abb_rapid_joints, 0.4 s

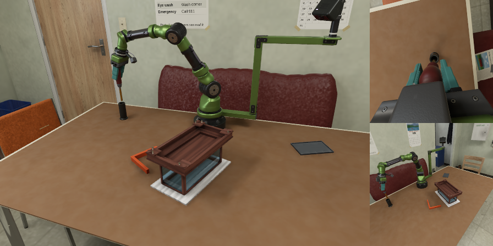R joints 45 27 -56 84 7 72 -33, 42 -508 255, 0 -34 -94, -100 1 0, 39. Camera 1206 332 625, -84 -33 -43, -35 94 -3
MoveAbsJ [45.4,27.4,-55.6,83.6,6.8,72.2,-32.6], vmax, fine, tool0;
g_MoveTo 38.6;

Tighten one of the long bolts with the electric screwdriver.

MoveAbsJ [28.7,15.4,-61.5,95.4,-3.7,69.8,-22.6], vmax, fine, tool0;
g_MoveTo 28.6;
